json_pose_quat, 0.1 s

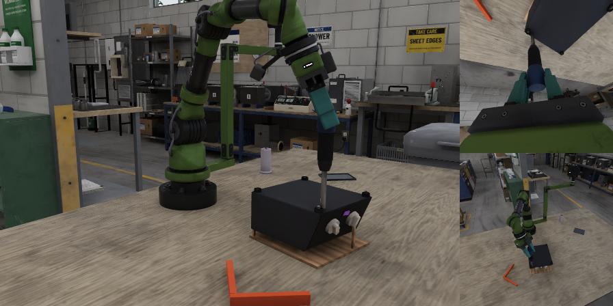R 489 -114 291, 34 24 -91, -54 84 2, 34. Camera 821 -805 378, -62 76 -20, 77 64 0
{"arm": {"position": [0.489, -0.114, 0.291], "rotation": [0.199, -0.274, 0.938, 0.068], "gripper": 0.034}}

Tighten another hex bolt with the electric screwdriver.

{"arm": {"position": [0.488, -0.114, 0.292], "gripper": 0.001}}
